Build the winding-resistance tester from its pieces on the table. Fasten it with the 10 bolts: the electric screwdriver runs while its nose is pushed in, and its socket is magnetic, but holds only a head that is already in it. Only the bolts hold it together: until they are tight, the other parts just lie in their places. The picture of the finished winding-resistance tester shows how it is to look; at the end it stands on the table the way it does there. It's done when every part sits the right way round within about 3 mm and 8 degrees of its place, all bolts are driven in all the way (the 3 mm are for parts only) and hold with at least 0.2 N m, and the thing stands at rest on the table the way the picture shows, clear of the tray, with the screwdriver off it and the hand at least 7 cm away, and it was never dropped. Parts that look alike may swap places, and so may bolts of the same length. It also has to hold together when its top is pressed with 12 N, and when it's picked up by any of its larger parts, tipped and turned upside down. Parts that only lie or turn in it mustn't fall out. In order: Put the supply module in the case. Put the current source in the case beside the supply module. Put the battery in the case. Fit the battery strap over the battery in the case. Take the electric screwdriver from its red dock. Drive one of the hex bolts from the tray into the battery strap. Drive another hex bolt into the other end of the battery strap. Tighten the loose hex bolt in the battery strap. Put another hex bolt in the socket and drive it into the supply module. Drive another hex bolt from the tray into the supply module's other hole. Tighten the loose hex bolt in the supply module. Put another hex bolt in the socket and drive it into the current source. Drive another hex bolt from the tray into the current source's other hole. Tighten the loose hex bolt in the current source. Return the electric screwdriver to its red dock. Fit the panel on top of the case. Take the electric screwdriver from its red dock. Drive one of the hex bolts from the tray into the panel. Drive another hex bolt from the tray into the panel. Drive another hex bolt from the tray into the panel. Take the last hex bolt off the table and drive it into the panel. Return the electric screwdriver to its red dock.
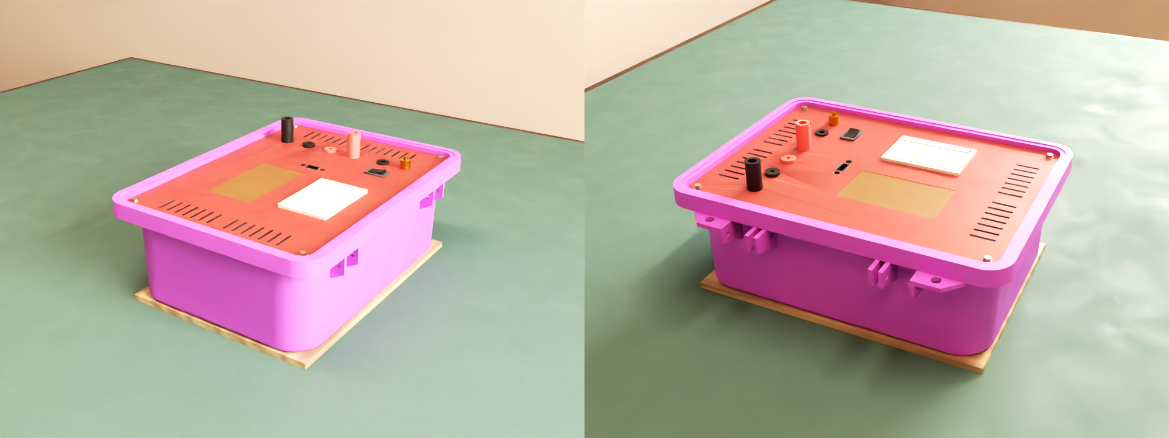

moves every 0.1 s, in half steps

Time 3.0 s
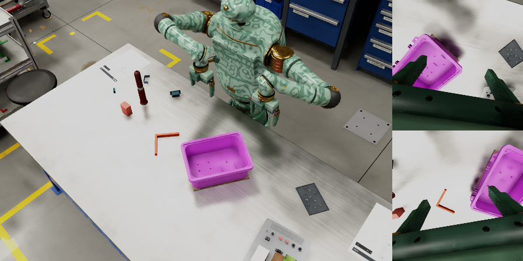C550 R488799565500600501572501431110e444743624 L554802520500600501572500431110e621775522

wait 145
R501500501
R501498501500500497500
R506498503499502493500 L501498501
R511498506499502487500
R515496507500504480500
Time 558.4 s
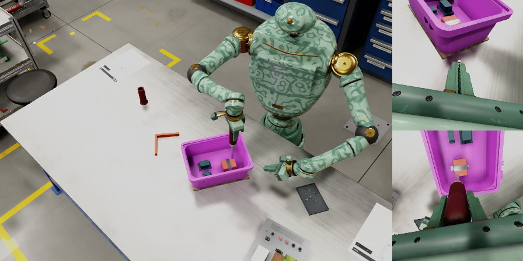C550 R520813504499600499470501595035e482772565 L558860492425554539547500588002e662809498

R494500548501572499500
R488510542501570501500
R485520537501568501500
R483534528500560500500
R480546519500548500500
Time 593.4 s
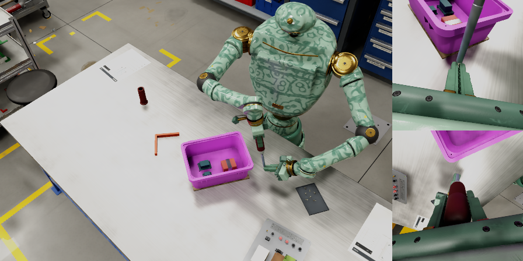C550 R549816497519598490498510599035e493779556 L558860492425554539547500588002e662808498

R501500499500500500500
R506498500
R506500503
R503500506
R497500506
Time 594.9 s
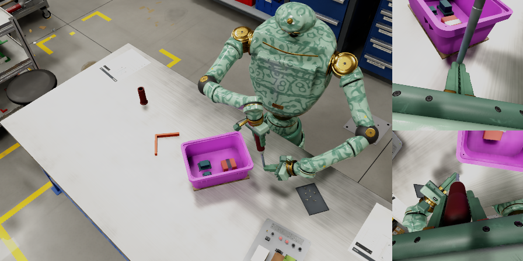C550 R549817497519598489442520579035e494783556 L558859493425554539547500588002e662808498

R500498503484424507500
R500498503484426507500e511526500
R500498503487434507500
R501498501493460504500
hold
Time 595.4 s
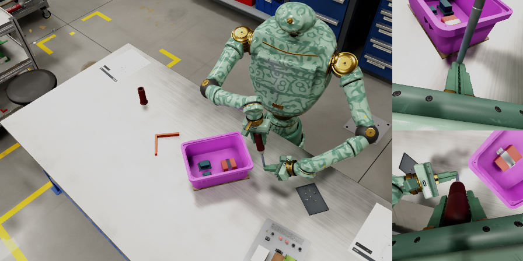C550 R549817497519598489409522536035e497788556 L558860493425554539547500588001e662808498

hold
hold
R500496503
hold
hold
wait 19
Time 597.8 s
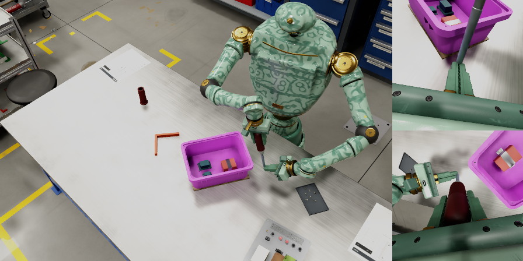C550 R549817497519597489409522536035e496788556 L558859493425554539547500588001e662808498

hold
hold
hold
hold
hold
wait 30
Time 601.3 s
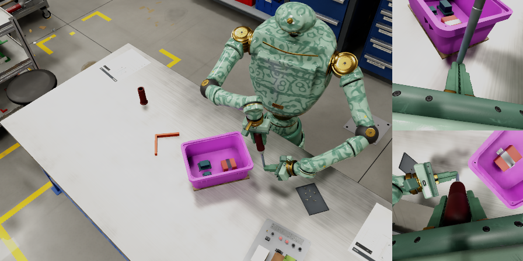C550 R549817497519597489409522536035e496788556 L558859493425554539547500588001e662808498

hold
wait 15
L500500500500500500514
L500500500500500500508
hold
hold
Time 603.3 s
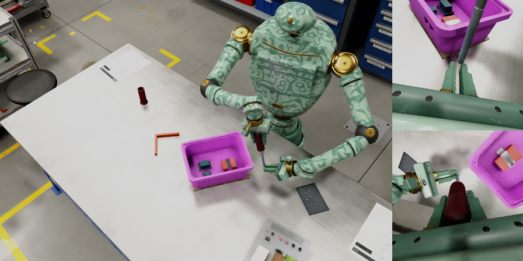C550 R549817497520598490409522536035e497788556 L558860492425554539547500588008e662808498

L501500501497502500500
L503502500494504500500
R499492501 L506500500489508503500
R496482501 L508494500477516505500
R490468498 L514484497464526509500
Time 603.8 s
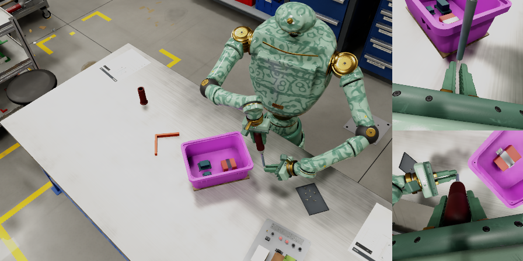C550 R548815497520598489409522536035e496787556 L559860492427556539553510584008e663808498

R480454494 L518474493453536512500
R465446490 L523466492447544512500
R448444484 L524464490446548513500
R434448481499498501500 L524464490447550512500
R424452479499496501500 L527464491447550512500
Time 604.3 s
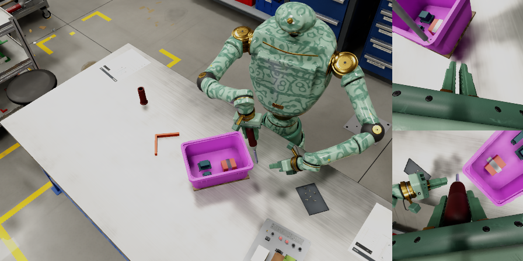C550 R537803493519598490409522536035e493777556 L565851490436566538576549543008e666803496

R418460482499488504500 L531466489449552510500
R413468484498478510500 L534468489452554511500
R408478489498470516500 L536472488453556512500
R405486494498462518500 L536472488455558511500
R409498501500456520500e489486508 L538474488456558509500
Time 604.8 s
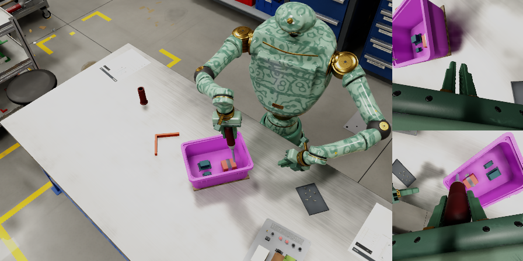C550 R513796489512599493402513514035e490770557 L574843486446577535574563475008e670797495

R419512511501452518500e481490515 L538476488456560509500
R433528520504456518500 L541480488457562508500
R454542525504462516500e474520522 L543482487460562508500
R473556524503468511500 L544488485465562506500
R488564520503478509500 L544492482465564506500
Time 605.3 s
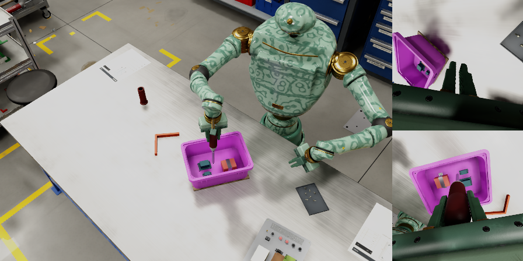C550 R497805494498600497403498476035e484774562 L586838482459586530537547420008e675794495

R500566514501488504500 L544494482465566506500
R503566509 L547502485467568504500
R500562503 L545508487470568504500
R499554501 L543516487473568504500
R500542500501500501500 L541522488473568504500
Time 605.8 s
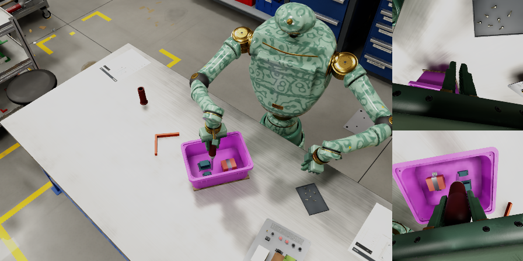C550 R497822495497600498404496471035e484787565 L596839478471592526483522404008e678793496

R501528501 L536526488475570502500
R501514501 L531534492476572501500
R500504503 L527538493479572501500
L524540493482572501500
L520542495483572500500
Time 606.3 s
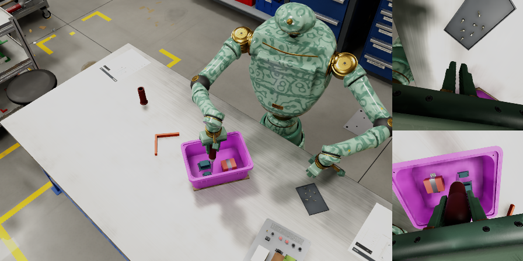C550 R497828495496600498405496471035e485790565 L605849474485597521421501438008e677798498

L517544495484572498500
L513544496484572498500
L511546497487570498500
L510548499492566497500
L507548499493556496500
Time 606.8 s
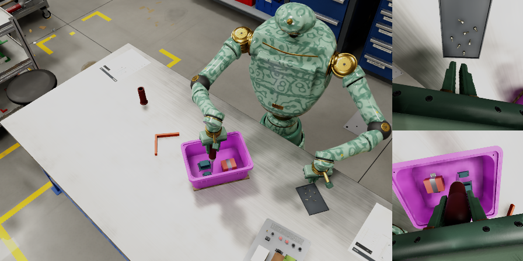C550 R497828495496600498405496471035e485790565 L609862473499599514400499500008e674805499

L504546499494542497500
L501538501497526500500
L500528503497512500500
L501518501
hold
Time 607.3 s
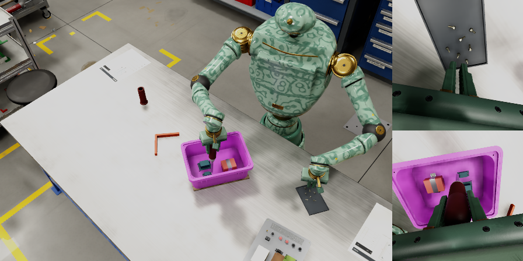C550 R497828495496600498405496471035e485790565 L609871473503599511403501522008e671809501

hold
hold
hold
hold
hold
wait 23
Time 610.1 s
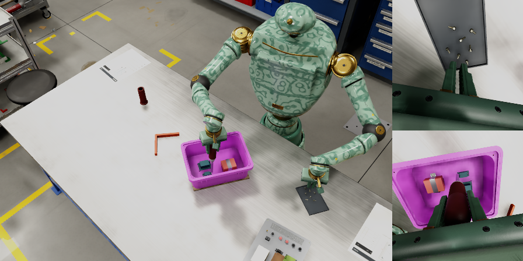C550 R497828495496600498405496471035e485790565 L609872473503599511402501522008e671809501

hold
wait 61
R500498503
R497502506
R496504507
R496504507 L500498503
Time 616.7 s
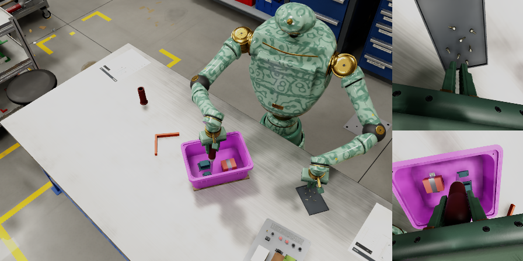C550 R496829496496600498405496471035e485791566 L609872473503599511402501522008e671809501

R498502507
R500502506
R500502503
R500502500
R501500501
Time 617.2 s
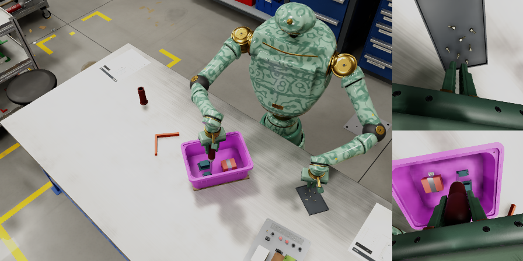C550 R496830497496600499405496471035e484792567 L609871473503599511402501522008e671809501

R501500501
R501500501
R501500501
hold
R500498503
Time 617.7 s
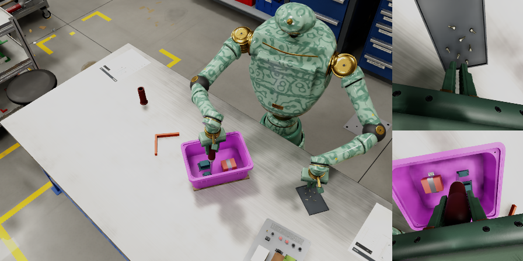C550 R496831497496600499405496471035e484792567 L609871473503599511402501522008e671809501

R500500503
R500500500
R500500500
R500500497
hold
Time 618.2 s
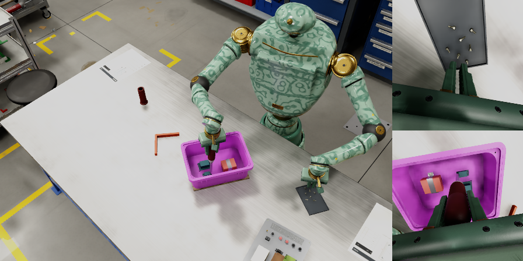C550 R496832497496600499405496471035e485793567 L609871473503599511402501522008e671809501

R499498499
R500500500
hold
R501500501
R500500500
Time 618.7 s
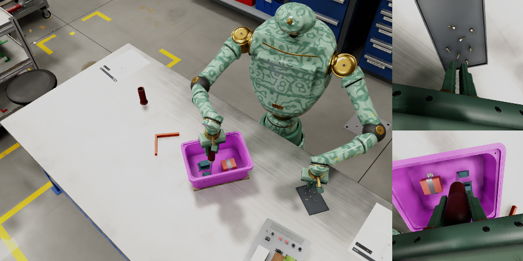C550 R495833496496600499405496471035e485793567 L609871473503599511402501522008e671809501

R500502500
R500496500
hold
hold
hold
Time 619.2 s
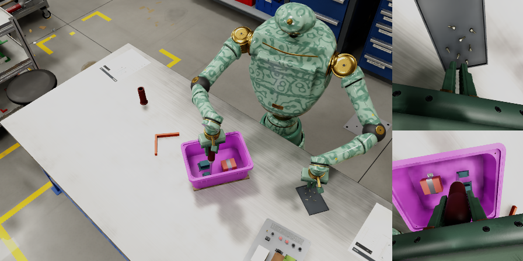C550 R495833496496600499405496471035e485793567 L609872473503599511402501522008e671809501

hold
hold
hold
hold
R501498501
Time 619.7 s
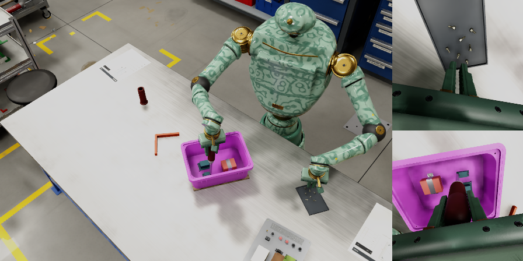C550 R495833496496600499405496471035e485793567 L609871473503599511402501522008e671809501

hold
hold
hold
hold
hold
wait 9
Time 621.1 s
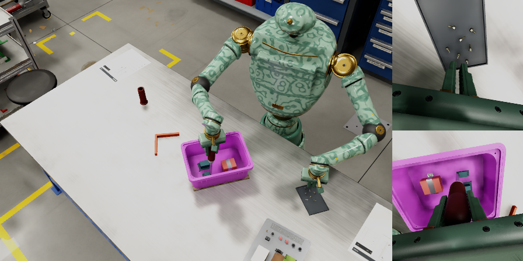C550 R495833496496600499405496471035e485793567 L609871473503599511402501522008e671809501

hold
hold
hold
hold
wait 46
R500498500 L501502501
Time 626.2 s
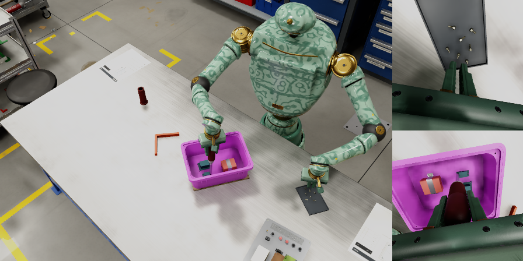C550 R495833496496600499405496471035e485793567 L609871473503599511402501522008e671809501

R499500499 L501504501
R500500500 L501510501
R503500500 L501518501
R504500501 L500520503
R504500504 L500520503
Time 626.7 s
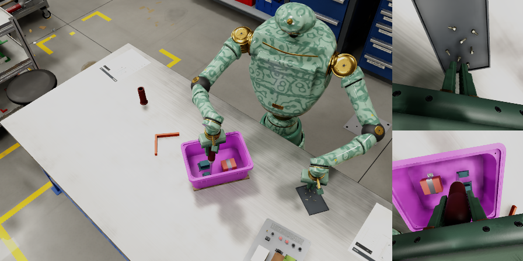C550 R496833496495600499405495471035e485793566 L609875474503599511402501522008e671811502

R503500506 L500516500
R500500506 L500512500
R497500503 L501508501
R494500500
R497500497
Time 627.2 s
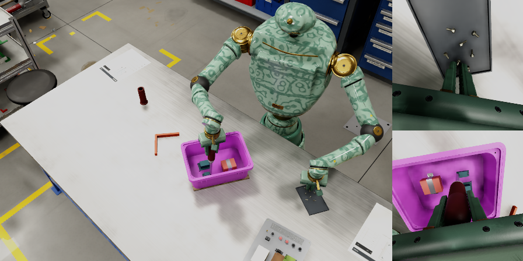C550 R495833497496600498405496471035e485793567 L609878473503599511402500522008e670812503

R501500496 L503504500500500500492
R503500497
R504500499 L501504501
R504500501 L501498501
R504500504 L501488501
